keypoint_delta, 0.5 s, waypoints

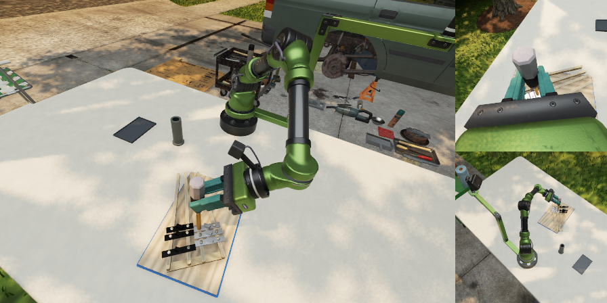R -32 390 251, -86 51 0, 0 -1 100, 29. Camera 562, 6 69 72, 100 -8 0

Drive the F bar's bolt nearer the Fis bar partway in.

R505479500498497525498499468
